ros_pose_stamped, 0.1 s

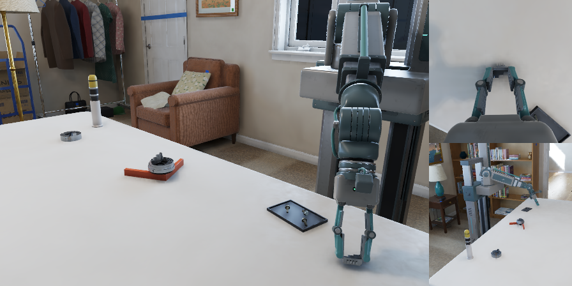R 551 261 25, 35 22 -91, 54 -84 0, 30. Base. Camera 1106 475 405, -66 -68 -31, -72 70 0
pose: {position: {x: 0.5514, y: 0.2609, z: 0.0254}, orientation: {x: -0.938, y: -0.273, z: -0.205, w: 0.059}}
gripper: {position: 0.0303}
base: {forward: 0.0000, left: 0.0000, turn_left: 0.000}

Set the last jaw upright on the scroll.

pose: {position: {x: 0.5514, y: 0.2623, z: 0.0375}, orientation: {x: -0.931, y: -0.317, z: -0.178, w: 0.033}}
gripper: {position: 0.0206}
